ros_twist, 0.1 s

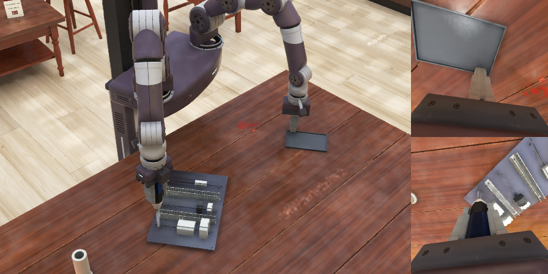R 262 -507 149, 0 0 -100, 26 97 0, 33. L 455 119 24, 1 0 -100, -93 -36 0, 0. Base. Camera 860 -1362 1218, -35 68 -64, 89 46 1

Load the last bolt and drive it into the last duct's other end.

right_twist: {linear: {x: -0.001, y: 0.005, z: -0.003}, angular: {x: 0.00, y: 0.00, z: 0.00}}
right_gripper: {position: 0.000}
left_twist: {linear: {x: 0.001, y: 0.001, z: -0.012}, angular: {x: 0.00, y: 0.00, z: 0.00}}
left_gripper: {position: 0.000}
cmd_vel: {linear: {x: 0.000, y: 0.000}, angular: {z: 0.00}}
